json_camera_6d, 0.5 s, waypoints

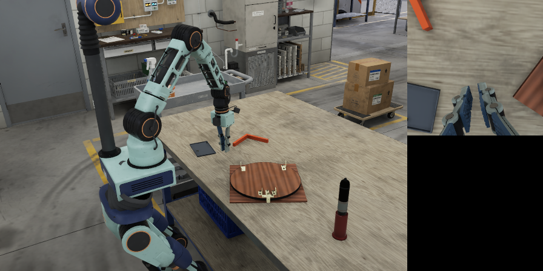R 101 55 1834, 10 90 42, 71 23 -67, 14. Base. Camera 1635, -6 -91 -41
{"arm": {"position": [0.101, 0.055, 1.834], "rotation": [0.700, -0.361, 0.616, 0.708, 0.232, -0.667], "gripper": 0.014}, "base": [0.000, 0.000, 0.000]}

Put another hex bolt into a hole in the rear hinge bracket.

{"arm": {"position": [0.050, 0.045, 1.866], "rotation": [0.007, -0.422, 0.907, 0.997, -0.071, -0.041], "gripper": 0.014}, "base": [0.000, 0.000, 0.000]}
